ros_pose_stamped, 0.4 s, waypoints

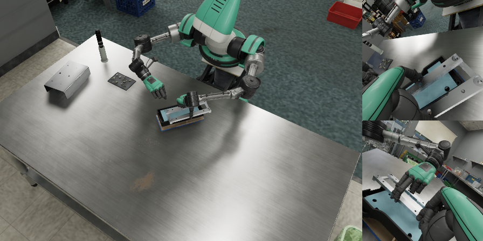R 624 -49 141, -3 43 -90, 30 86 40, 0, tips 21 44 80, 18 47 124, 6 44 75, -10 40 66, -22 39 60. L 603 84 101, 0 0 -100, 62 79 0, 80, tips 15 -2 125, 23 -96 126, 6 -97 126, -10 -43 56, -22 -42 51. Base. Camera 1533 656 1349, -53 -35 -77, -55 84 -1
right_pose: {position: {x: 0.6244, y: -0.0490, z: 0.1409}, orientation: {x: -0.146, y: -0.964, z: -0.217, w: 0.047}}
right_gripper: {position: 0.0000}
right_thumb: {thumb_x: 0.0208, thumb_y: 0.0437, thumb_z: 0.0803}
right_index: {index_x: 0.0176, index_y: 0.0473, index_z: 0.1244}
right_middle: {middle_x: 0.0060, middle_y: 0.0437, middle_z: 0.0747}
right_ring: {ring_x: -0.0102, ring_y: 0.0400, ring_z: 0.0661}
right_little: {little_x: -0.0219, little_y: 0.0389, little_z: 0.0597}
left_pose: {position: {x: 0.6035, y: 0.0843, z: 0.1014}, orientation: {x: -0.327, y: -0.945, z: 0.000, w: 0.001}}
left_gripper: {position: 0.0799}
left_thumb: {thumb_x: 0.0150, thumb_y: -0.0018, thumb_z: 0.1253}
left_index: {index_x: 0.0233, index_y: -0.0964, index_z: 0.1264}
left_middle: {middle_x: 0.0058, middle_y: -0.0971, middle_z: 0.1256}
left_ring: {ring_x: -0.0102, ring_y: -0.0428, ring_z: 0.0557}
left_little: {little_x: -0.0220, little_y: -0.0416, little_z: 0.0506}
base: {forward: 0.0000, left: 0.0000, turn_left: 0.000}

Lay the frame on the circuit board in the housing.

right_pose: {position: {x: 0.6241, y: -0.0481, z: 0.1406}, orientation: {x: -0.146, y: -0.964, z: -0.216, w: 0.047}}
right_thumb: {thumb_x: 0.0208, thumb_y: 0.0438, thumb_z: 0.0800}
right_index: {index_x: 0.0173, index_y: 0.0475, index_z: 0.1246}
right_middle: {middle_x: 0.0060, middle_y: 0.0434, middle_z: 0.0747}
right_ring: {ring_x: -0.0103, ring_y: 0.0401, ring_z: 0.0662}
right_little: {little_x: -0.0219, little_y: 0.0388, little_z: 0.0597}
left_pose: {position: {x: 0.6028, y: 0.0857, z: 0.1019}, orientation: {x: -0.327, y: -0.945, z: 0.001, w: 0.000}}
left_gripper: {position: 0.0651}
left_thumb: {thumb_x: 0.0162, thumb_y: -0.0362, thumb_z: 0.1227}
left_index: {index_x: 0.0220, index_y: -0.0774, index_z: 0.1273}
left_middle: {middle_x: 0.0061, middle_y: -0.0822, middle_z: 0.1249}
left_ring: {ring_x: -0.0103, ring_y: -0.0425, ring_z: 0.0559}
left_little: {little_x: -0.0217, little_y: -0.0416, little_z: 0.0506}
base: {forward: 0.0000, left: -0.0468, turn_left: 0.002}
